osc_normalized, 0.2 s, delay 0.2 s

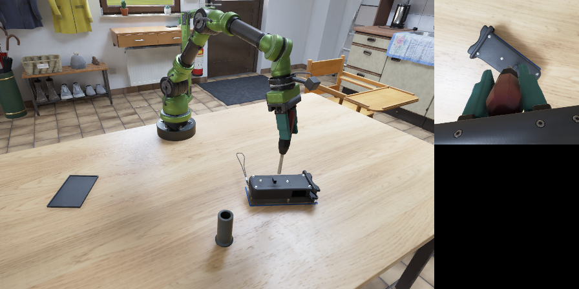R 468 -294 233, 28 -12 -95, -39 -92 0, 34. Camera 453 -982 584, -22 83 -52, 96 28 3

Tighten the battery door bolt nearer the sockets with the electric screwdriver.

[-0.122, -0.040, -0.027, -0.006, 0.009, -0.024, 0.99]
